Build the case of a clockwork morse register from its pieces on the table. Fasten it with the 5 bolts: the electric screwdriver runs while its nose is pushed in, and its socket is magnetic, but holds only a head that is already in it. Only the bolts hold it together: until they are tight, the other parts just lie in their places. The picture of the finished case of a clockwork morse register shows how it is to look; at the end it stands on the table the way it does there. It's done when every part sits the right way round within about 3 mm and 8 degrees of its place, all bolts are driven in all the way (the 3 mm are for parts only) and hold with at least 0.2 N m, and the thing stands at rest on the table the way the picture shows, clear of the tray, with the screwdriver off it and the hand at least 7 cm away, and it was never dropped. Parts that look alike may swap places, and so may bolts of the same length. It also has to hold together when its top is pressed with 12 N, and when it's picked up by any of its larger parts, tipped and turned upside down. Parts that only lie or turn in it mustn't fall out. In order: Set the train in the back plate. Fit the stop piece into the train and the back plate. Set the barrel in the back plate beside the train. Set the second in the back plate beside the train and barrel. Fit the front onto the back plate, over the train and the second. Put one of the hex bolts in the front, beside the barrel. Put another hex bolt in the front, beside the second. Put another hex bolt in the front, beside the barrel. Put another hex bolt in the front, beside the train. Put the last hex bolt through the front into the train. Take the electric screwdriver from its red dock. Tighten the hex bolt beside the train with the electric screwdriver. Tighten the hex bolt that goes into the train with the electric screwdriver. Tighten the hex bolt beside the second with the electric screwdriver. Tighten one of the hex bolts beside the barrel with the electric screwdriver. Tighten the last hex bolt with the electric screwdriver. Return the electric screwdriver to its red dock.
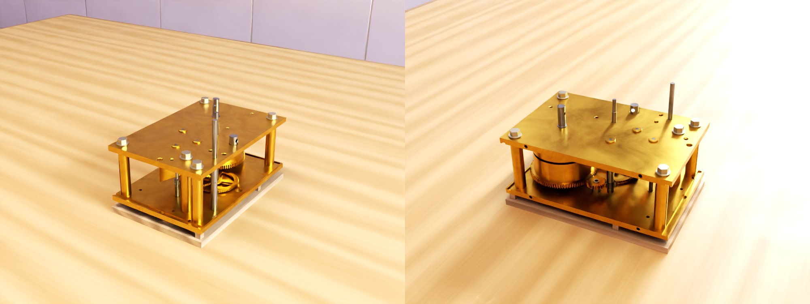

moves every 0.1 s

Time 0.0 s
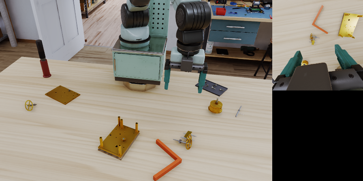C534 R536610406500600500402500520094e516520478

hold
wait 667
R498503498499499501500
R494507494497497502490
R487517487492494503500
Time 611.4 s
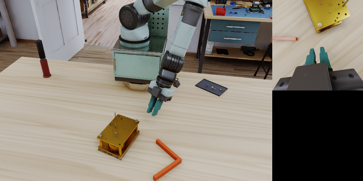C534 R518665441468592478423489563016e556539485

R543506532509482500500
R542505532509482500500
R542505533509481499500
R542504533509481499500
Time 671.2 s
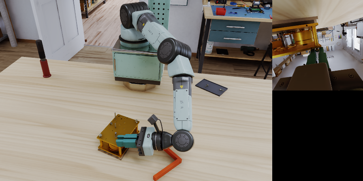C534 R482663399404520520480502402011e535601452

hold
hold
hold
hold
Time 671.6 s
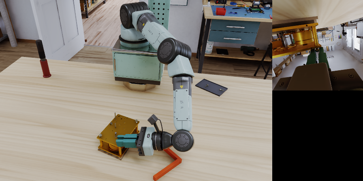C534 R482663399404520520480502402011e535601452

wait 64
R500500500500500500515
R500500500500500500505
hold
hold
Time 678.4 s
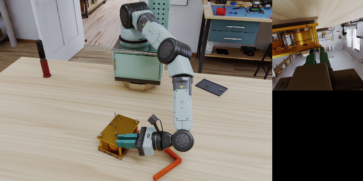C534 R482663399404520520480502402016e535601452

hold
hold
hold
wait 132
R500498500
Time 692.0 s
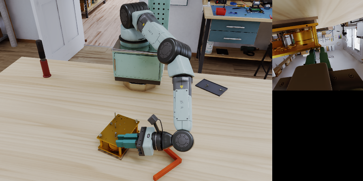C534 R482663399404520520480502402016e535601452

R500493501
R501485501
R503473503500500499500
R508469509499501497500
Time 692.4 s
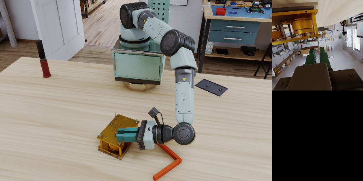C534 R483654401404521520480502402016e538593453

R520478518499500493500
R530492528499500491500
R537502533498500489500
R539509535498500488500
